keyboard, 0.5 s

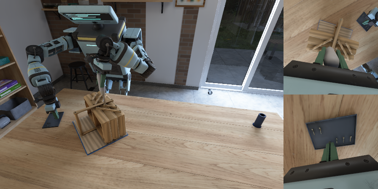R -567 675 774, 0 100 0, -24 0 97, 2. L -220 390 711, -20 97 -16, -61 0 80, 33. Base. Camera 1468, 0 54 84, 100 0 0

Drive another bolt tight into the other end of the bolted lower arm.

R> z2 L> f1 x33
